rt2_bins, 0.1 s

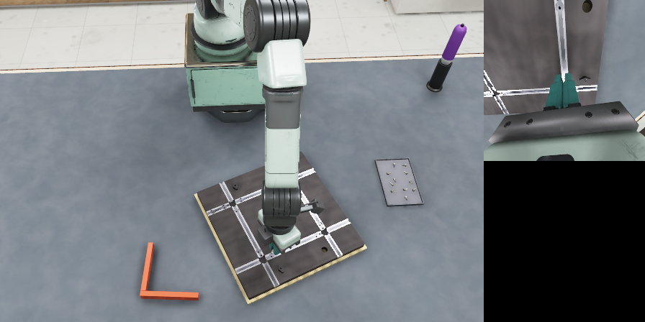R 521 77 57, -2 3 -100, 88 48 0, 5. Camera 1001 -31 1071, -58 3 -81, 5 100 0

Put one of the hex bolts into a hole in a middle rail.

0 128 127 125 128 127 129 237
